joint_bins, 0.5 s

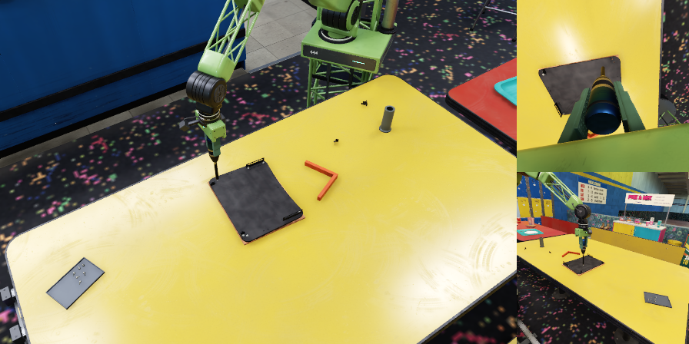R joints 7 47 79 0 52 26, 996 -119 964, 3 -1 -100, -55 -84 -1, 36. Torso joints 630. Base. Camera 1854 472 1971, -61 -31 -73, -42 91 -3

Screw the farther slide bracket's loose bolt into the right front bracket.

135 132 128 128 127 136 0 128 128 128 128
